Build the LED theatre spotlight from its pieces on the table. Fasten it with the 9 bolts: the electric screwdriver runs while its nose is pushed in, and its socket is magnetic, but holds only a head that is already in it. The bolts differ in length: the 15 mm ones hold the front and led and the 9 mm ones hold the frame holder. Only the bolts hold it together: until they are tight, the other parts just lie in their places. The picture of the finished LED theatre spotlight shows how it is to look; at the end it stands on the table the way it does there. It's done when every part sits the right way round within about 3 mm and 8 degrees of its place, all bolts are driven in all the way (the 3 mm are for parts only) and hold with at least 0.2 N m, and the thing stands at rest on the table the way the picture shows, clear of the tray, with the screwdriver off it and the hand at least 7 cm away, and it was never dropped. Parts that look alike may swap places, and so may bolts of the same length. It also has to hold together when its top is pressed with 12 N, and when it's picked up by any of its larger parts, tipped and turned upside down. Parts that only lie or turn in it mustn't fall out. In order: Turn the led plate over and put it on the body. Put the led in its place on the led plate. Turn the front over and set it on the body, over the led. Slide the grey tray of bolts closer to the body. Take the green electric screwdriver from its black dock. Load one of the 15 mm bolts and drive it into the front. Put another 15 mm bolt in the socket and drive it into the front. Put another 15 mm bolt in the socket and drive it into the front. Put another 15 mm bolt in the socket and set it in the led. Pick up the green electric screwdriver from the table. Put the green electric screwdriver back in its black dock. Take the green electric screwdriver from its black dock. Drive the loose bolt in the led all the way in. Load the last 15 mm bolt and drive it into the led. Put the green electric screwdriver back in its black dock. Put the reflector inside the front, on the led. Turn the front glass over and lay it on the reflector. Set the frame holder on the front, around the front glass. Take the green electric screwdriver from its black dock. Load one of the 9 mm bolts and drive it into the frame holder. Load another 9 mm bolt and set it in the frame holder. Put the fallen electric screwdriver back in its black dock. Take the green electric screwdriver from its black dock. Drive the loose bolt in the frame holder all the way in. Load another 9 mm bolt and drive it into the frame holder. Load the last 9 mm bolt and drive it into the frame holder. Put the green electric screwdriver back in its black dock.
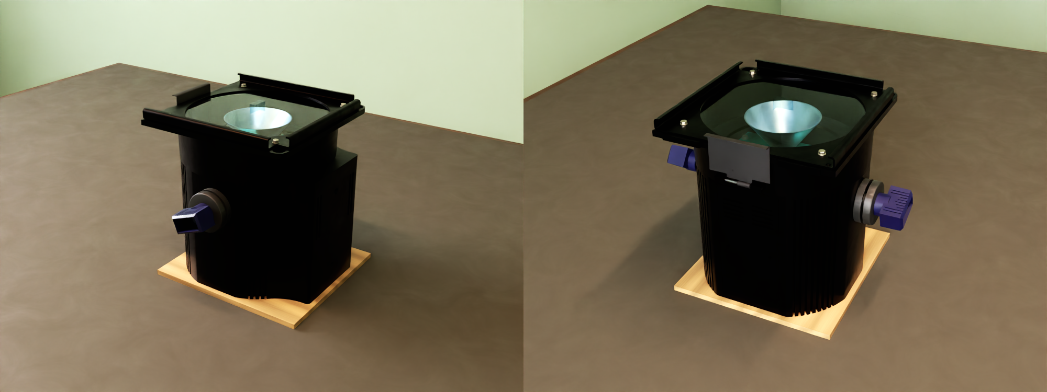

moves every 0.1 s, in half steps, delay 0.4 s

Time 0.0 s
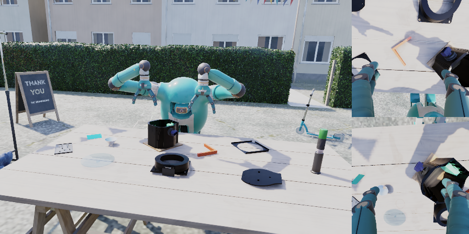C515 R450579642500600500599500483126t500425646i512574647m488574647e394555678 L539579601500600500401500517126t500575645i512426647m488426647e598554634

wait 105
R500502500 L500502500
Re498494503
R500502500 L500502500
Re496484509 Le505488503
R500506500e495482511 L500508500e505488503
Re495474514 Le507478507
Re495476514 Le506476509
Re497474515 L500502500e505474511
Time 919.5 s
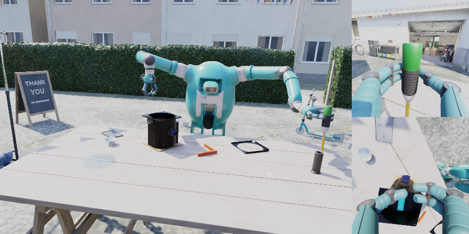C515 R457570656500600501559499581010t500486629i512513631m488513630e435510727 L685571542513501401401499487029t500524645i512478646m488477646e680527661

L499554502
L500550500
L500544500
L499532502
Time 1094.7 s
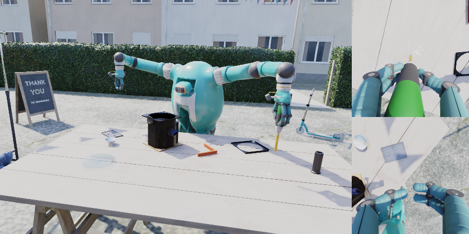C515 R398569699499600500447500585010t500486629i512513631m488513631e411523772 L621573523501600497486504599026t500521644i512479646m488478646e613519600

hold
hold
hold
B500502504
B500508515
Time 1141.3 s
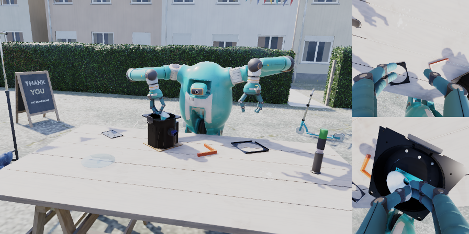C515 R475590624522598498409521535000t500494643i512507645m488507645e424540690 L601570573500600500400500495055t500537646i512464646m488464647e660510619

R494502501
R494500501501500498500
R493502503497500491500
R489506505494500481500
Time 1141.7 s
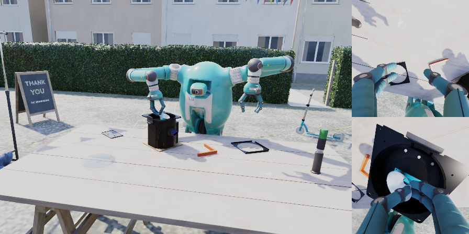C515 R475592625522598498409521535000t500494643i512507645m488507645e424541690 L601570573500600500400500495055t500537646i512464646m488464647e660510619

R488510506492500477500
R489510505492500477500
R493508503494500484500
R497506500497500491500
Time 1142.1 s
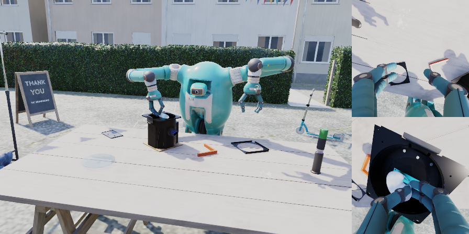C515 R474592625527596496410526535000t500494643i512507645m488507645e423541692 L601570573500600500400500495055t500537646i512464646m488464647e660510619

R500504500
hold
hold
hold
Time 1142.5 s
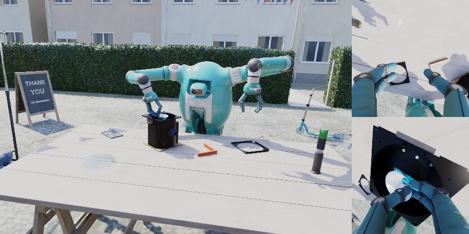C515 R472594626540591492415540533000t500494643i512507645m488507645e421545700 L601570573500600500400500495055t500537646i512464646m488464647e660510619

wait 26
R501500498500500503500
R503502500501498506500
R502504501500498507500
R500506500
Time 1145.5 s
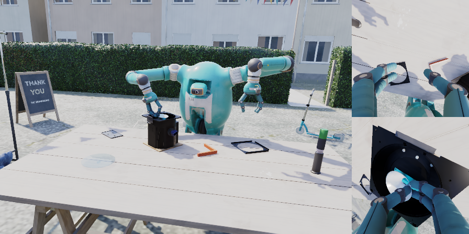C515 R472595626541591491415541533000t500494643i512507645m488507645e421546700 L601570573500600500400500495055t500537646i512464646m488464647e660510619

R500504500
hold
hold
hold
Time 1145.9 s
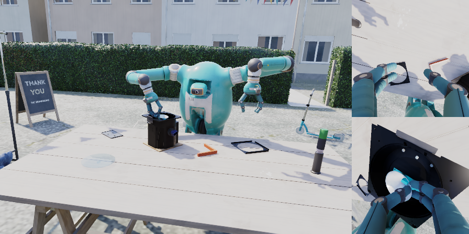C515 R473595626537592492413538533000t500494643i512507645m488507645e421545699 L601570573500600500400500495055t500537646i512464646m488464647e660510619

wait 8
Ri500495499
hold
Ri500495498
Rt500508497
hold
